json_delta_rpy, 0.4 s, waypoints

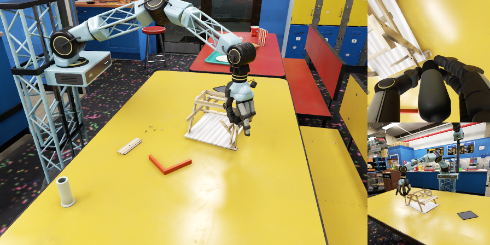R 894 -269 151, 1 -2 -100, 67 -74 2, 24, tips 0 -22 175, 30 18 177, 0 26 178, -30 95 176. Base. Camera 826 -1326 729, -12 86 -49, 99 14 -1

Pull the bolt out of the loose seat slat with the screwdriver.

{"arm": {"position": {"x": 4.5, "y": -3.4, "z": 2.0}, "rotation": {"roll": 0.0, "pitch": -0.4, "yaw": 36.6}, "grip": 0.07, "thumb": {"thumb_x": 0.0, "thumb_y": 23.2, "thumb_z": -9.5}, "index": {"index_x": 0.0, "index_y": -18.7, "index_z": -7.7}, "middle": {"middle_x": 0.0, "middle_y": -22.6, "middle_z": -7.8}}, "base": {"forward": -0.3, "left": 0.1, "turn_left": 0.0}}
